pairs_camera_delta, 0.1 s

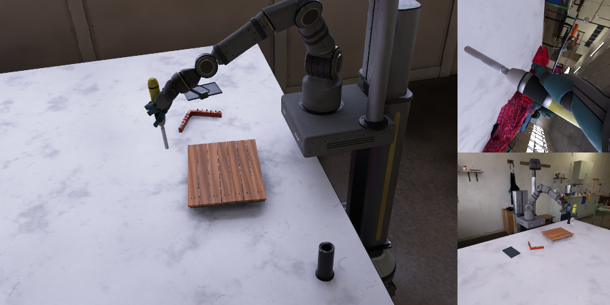R -237 -128 1472, -73 22 64, -41 61 -68, 0, tips 54 81 66, 18 33 73, 5 26 62. Base. Camera 1802, -6 -80 -59

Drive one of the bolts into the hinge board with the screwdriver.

position x=+25 y=-21 z=+63 rotation rx=-1.8 ry=+12.0 rz=-0.8 thumb thumb_x=+1 thumb_y=-1 thumb_z=+1 index index_x=+0 index_y=-1 index_z=-7 middle middle_x=-1 middle_y=+3 middle_z=-8
